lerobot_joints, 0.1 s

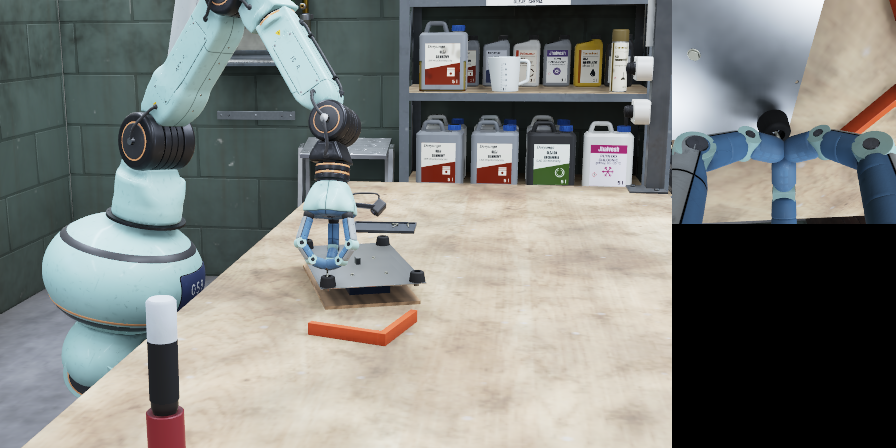R joints 31 22 107 -20 33 76, 381 -324 830, 0 -34 -94, 1 -94 34, 0, tips 0 -8 133, 7 4 132, -7 4 132. Torso joints 155. Base. Camera 685 -1849 1244, -18 96 -21, 98 18 -1
{"j1.pos": 31.1, "j2.pos": 21.6, "j3.pos": 107.4, "j4.pos": -20.2, "j5.pos": 33.0, "j6.pos": 76.1, "grip.pos": 0, "thumb_x.pos": 0.0, "thumb_y.pos": -7.7, "thumb_z.pos": 132.7, "index_x.pos": 7.3, "index_y.pos": 3.6, "index_z.pos": 132.3, "middle_x.pos": -6.9, "middle_y.pos": 3.9, "middle_z.pos": 132.0, "t1.pos": 155.0, "forward.pos": 0.0, "left.pos": 0.0, "turn_left.pos": 0.0}

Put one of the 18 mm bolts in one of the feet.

{"j1.pos": 31.0, "j2.pos": 21.7, "j3.pos": 107.3, "j4.pos": -20.3, "j5.pos": 32.9, "j6.pos": 76.3, "grip.pos": 0, "thumb_x.pos": 0.0, "thumb_y.pos": -6.0, "thumb_z.pos": 131.3, "index_x.pos": 5.5, "index_y.pos": 3.6, "index_z.pos": 131.4, "middle_x.pos": -5.1, "middle_y.pos": 3.6, "middle_z.pos": 131.0, "t1.pos": 155.0, "forward.pos": 0.0, "left.pos": -0.1, "turn_left.pos": 0.0}
